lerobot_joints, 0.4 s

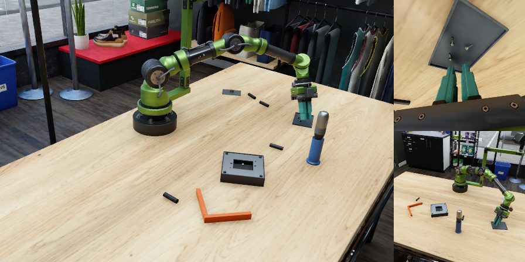R joints -56 66 -9 45 -41 80 70, 437 424 33, 36 -23 -90, 55 84 1, 13. Camera 931 -1024 732, -51 72 -48, 80 60 5
{"j1.pos": -56.3, "j2.pos": 66.4, "j3.pos": -9.0, "j4.pos": 44.9, "j5.pos": -41.2, "j6.pos": 80.4, "j7.pos": 69.9, "grip.pos": 14}

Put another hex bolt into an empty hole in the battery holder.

{"j1.pos": -54.6, "j2.pos": 65.3, "j3.pos": -7.2, "j4.pos": 46.8, "j5.pos": -37.6, "j6.pos": 81.2, "j7.pos": 72.2, "grip.pos": 14}
